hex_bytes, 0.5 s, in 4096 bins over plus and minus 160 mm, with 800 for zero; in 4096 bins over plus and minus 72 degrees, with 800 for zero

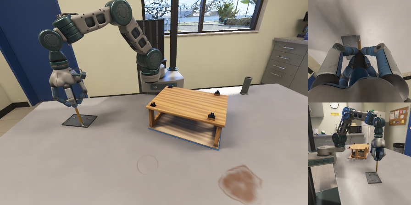R -377 306 546, -1 100 -1, -87 -1 -50, 18, tips 0 -19 155, 19 0 155, 0 19 155, -19 0 155. Base. Camera 448, -2 51 86, 100 4 0

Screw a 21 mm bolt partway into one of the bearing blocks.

800800800800800800FA2800800800800800800800800800800800800800800800
